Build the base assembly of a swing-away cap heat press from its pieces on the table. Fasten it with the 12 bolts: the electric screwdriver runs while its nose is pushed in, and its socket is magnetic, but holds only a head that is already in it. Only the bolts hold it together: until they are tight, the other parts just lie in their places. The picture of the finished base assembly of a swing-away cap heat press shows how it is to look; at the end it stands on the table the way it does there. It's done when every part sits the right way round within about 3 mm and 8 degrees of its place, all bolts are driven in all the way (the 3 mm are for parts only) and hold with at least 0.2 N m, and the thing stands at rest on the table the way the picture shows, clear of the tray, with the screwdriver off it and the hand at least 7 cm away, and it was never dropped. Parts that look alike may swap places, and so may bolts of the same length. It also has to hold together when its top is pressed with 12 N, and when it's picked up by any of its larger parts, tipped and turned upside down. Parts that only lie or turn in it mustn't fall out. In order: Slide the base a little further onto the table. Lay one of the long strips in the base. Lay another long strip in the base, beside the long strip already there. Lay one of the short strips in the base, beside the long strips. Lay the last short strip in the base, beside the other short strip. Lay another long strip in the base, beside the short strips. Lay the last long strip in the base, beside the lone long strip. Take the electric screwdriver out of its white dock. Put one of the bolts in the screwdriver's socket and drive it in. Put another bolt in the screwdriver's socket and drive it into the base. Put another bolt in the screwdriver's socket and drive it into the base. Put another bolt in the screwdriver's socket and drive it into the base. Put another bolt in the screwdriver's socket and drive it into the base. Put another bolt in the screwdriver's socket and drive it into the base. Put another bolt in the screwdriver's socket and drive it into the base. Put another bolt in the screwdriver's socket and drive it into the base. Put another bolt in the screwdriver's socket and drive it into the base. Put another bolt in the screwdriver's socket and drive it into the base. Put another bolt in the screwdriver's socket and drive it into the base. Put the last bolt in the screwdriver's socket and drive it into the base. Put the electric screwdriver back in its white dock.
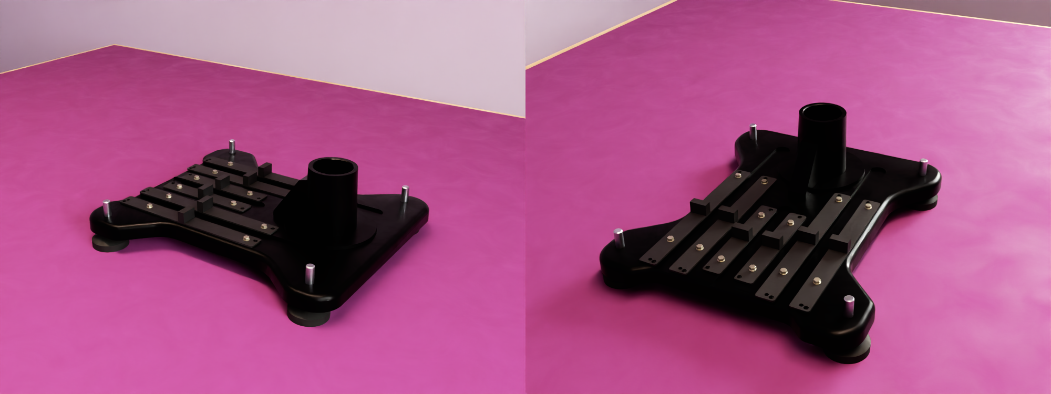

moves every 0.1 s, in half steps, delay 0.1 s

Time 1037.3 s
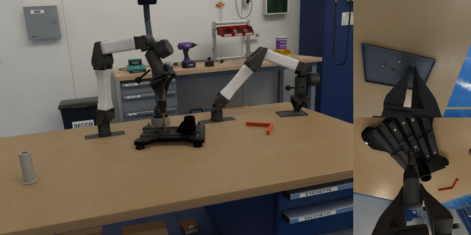C514 R478571611536591481547499588037 L660617693502600501600498508012

hold
R499514501
hold
hold
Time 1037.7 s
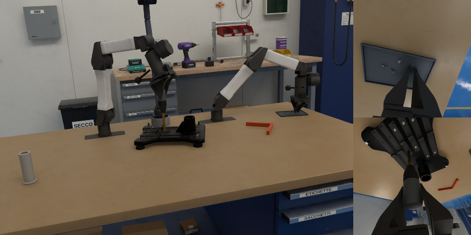C514 R478571611536591481547499588037 L660617693502600501600498508012

hold
hold
hold
hold
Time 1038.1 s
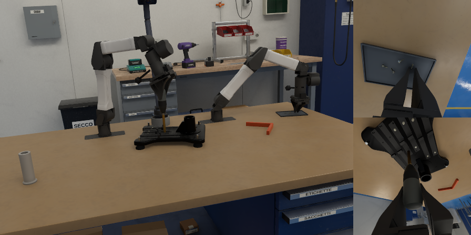C514 R478571610536592482547499588037 L660617693502600501600498508012

hold
hold
hold
hold
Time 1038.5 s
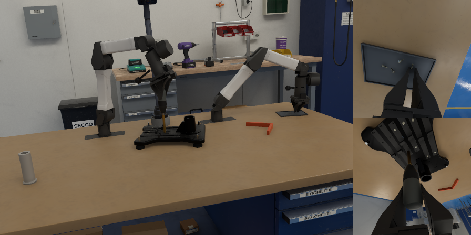C514 R478571610536592482547499588037 L660617693502600501600498508012

hold
hold
hold
hold
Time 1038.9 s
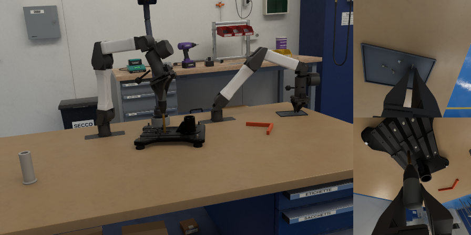C514 R478571610536592482547499588037 L659617693502600501600498508012

hold
hold
hold
hold
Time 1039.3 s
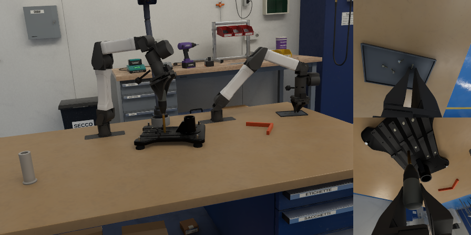C514 R478571610536592482547499588037 L659617693502600501600498508012

hold
hold
hold
hold
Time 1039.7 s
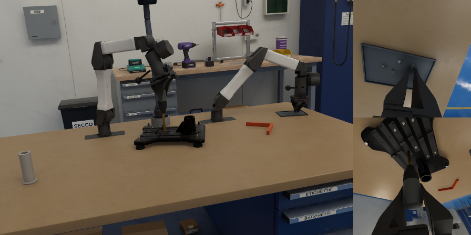C514 R478571610536592482547499588037 L659617693502600501600498508012

hold
hold
hold
hold
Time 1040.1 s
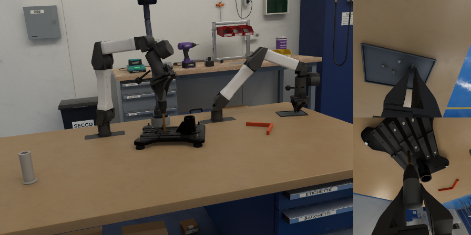C514 R478571610536592482546499589037 L659617693502600501600498508012

hold
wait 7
R496506501501504504500 L500498503501498499500
R496492496500506503500 L491486506500486500500
R496474487496512499500 L480474511501470501500
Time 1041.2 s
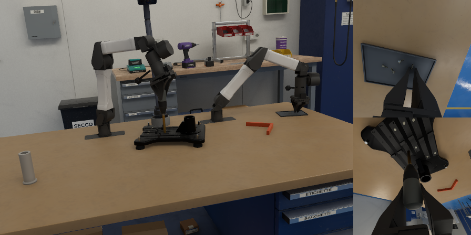C514 R478571610536592482546499589037 L659617694502600501600498509012

R506454472486526489500 L473468513501448501500
R517436458475542474500 L469468511503428500500
R524424451466558460500 L466474511503414500500
R529422449459570447500 L465482507503408500500
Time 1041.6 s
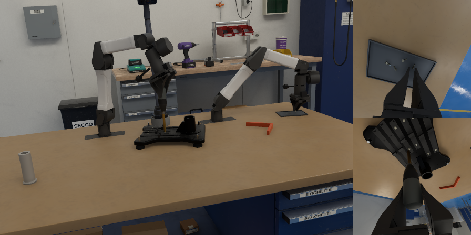C514 R478566608537589475554501584037 L657614695502600502596498528012

R530424451461574440500 L466484505503404500500
R526428452464574435500 L467488501503404500500
R520424452467572429500 L472488500503406500500
R514418455469570426500 L475490500503406500497
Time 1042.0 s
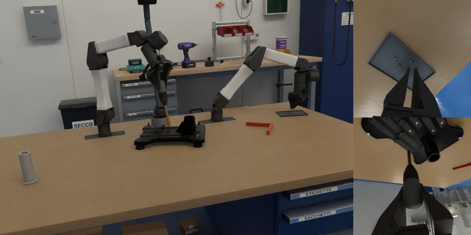C514 R479559605543575451576500565037 L654611696502600503577496564012

R510416459472566423500 L476492498503406500500
R507414462475560423500 L477492497503406500500
R503422469478552429500 L480492494503408500500
R499430476482542436500 L483492494501408499500
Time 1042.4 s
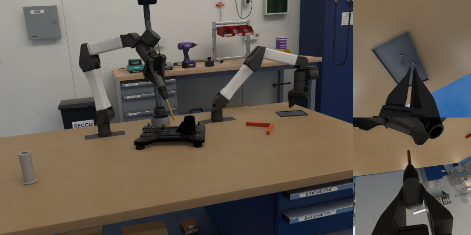C514 R477552603546558432588483545037 L651610696502600504545495589008

R500446486 L486492491501408499500
R500462494490516467500 L490492490503406497500
R501476499493506482500 L497492489501406496500
R503484500496500490500 L503496489503406494500
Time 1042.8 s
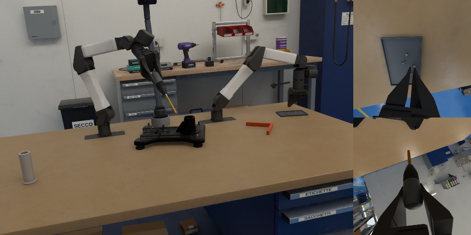C514 R475549602546547425589471536037 L650609695502600505507495600008

R504486499496500493500 L509502492501406493500
L513508493501406493500
L517510494503406492500
R507484496496500493500 L520512494503408492500
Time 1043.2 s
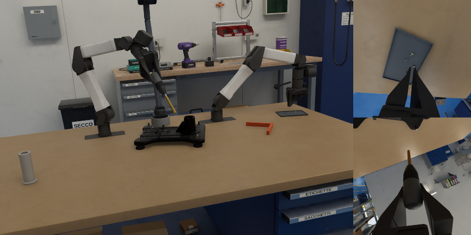C514 R475549603546547425589471536037 L651609694502600506461495592008

L524512496503408492500
L530512499503408492500
L530512502503406492500
L530514504503406492500
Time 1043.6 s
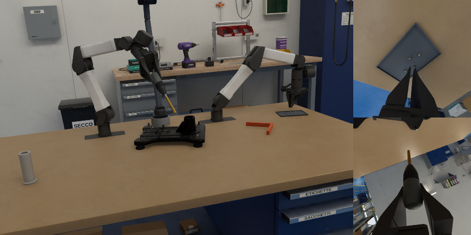C514 R475549603546547425589472536037 L653610693503600507432496573008

L531512509501406490500
L531514512501408490500
L535512516501410490500
L537508517501414490500
